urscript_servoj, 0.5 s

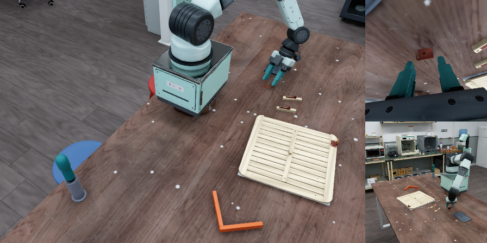R joints -77 67 -30 98 26 54 145, 240 267 38, -17 -47 -87, 94 -34 0, 42. Camera 485 -837 903, -37 57 -73, 84 54 0
servoj([-1.3424, 1.1666, -0.5191, 1.7029, 0.4561, 0.9348, 2.5300])
rq_move(142)

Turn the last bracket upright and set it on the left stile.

servoj([-1.3333, 1.2060, -0.5042, 1.6815, 0.4683, 0.9145, 2.5319])
